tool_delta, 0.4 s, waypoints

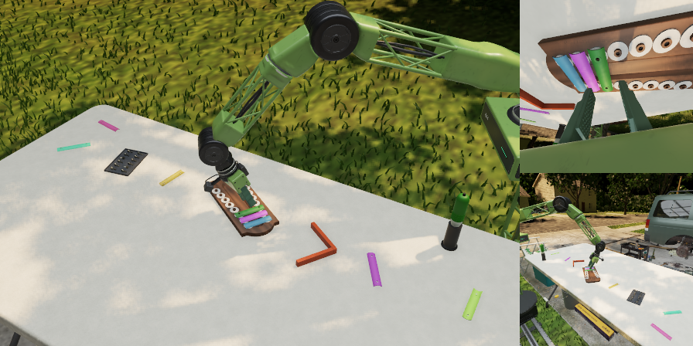R -25 1072 1316, 43 90 6, -50 18 85, 40. Base. Camera 1123, 1 59 81, 100 -1 0

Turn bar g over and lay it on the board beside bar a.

R568616431476520470499 B500500500
